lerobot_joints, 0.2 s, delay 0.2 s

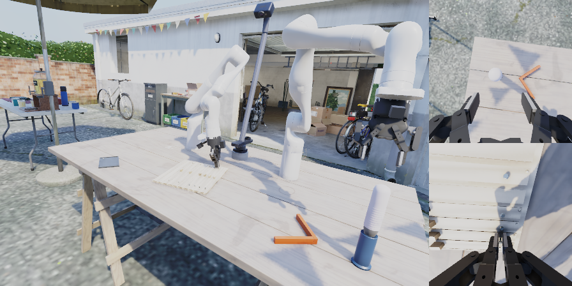R joints 89 45 53 123 -71 47 -56, 259 14 40, -6 17 -98, -94 -35 0, 6. L joints -4 32 71 89 -50 75 -106, 460 672 297, 34 5 -94, 14 -99 0, 71. Camera 1170 656 466, -78 -57 -27, -60 80 6
{"right_j1.pos": 89.2, "right_j2.pos": 44.9, "right_j3.pos": 53.3, "right_j4.pos": 123.4, "right_j5.pos": -71.0, "right_j6.pos": 47.3, "right_j7.pos": -56.3, "right_grip.pos": 7, "left_j1.pos": -4.1, "left_j2.pos": 31.8, "left_j3.pos": 71.3, "left_j4.pos": 89.4, "left_j5.pos": -49.7, "left_j6.pos": 74.7, "left_j7.pos": -105.9, "left_grip.pos": 83}

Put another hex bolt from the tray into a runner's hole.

{"right_j1.pos": 89.1, "right_j2.pos": 45.2, "right_j3.pos": 53.1, "right_j4.pos": 123.4, "right_j5.pos": -71.2, "right_j6.pos": 47.3, "right_j7.pos": -56.2, "right_grip.pos": 0, "left_j1.pos": -4.1, "left_j2.pos": 31.8, "left_j3.pos": 71.3, "left_j4.pos": 89.4, "left_j5.pos": -49.7, "left_j6.pos": 74.7, "left_j7.pos": -105.9, "left_grip.pos": 83}
